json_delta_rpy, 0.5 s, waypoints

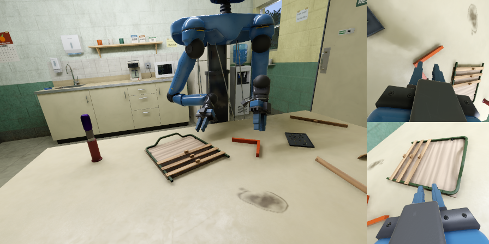R 311 -270 59, 65 -54 -53, -69 -71 -14, 22. L 478 -32 89, 43 -27 -86, 23 -89 39, 28. Base. Camera 1150 -503 412, -93 16 -33, 20 98 -8

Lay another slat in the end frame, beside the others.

{"right": {"position": {"x": 0.2, "y": 0.1, "z": -0.4}}, "left": {"position": {"x": 15.3, "y": 26.3, "z": -2.6}, "rotation": {"roll": 0.0, "pitch": 2.3, "yaw": 5.7}}, "base": {"forward": 0.1, "left": -0.3, "turn_left": 0.0}}
